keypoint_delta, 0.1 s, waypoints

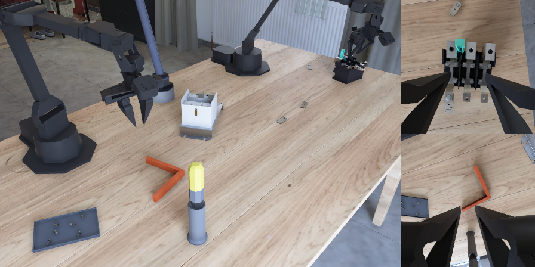R -160 475 800, 9 99 -5, 84 -5 54, 22. L 640 546 1464, -15 96 23, 83 -1 56, 53. Camera 664, 0 54 84, 100 1 0

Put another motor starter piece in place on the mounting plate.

R501500499500500501500500501 L500515500496500498504500503
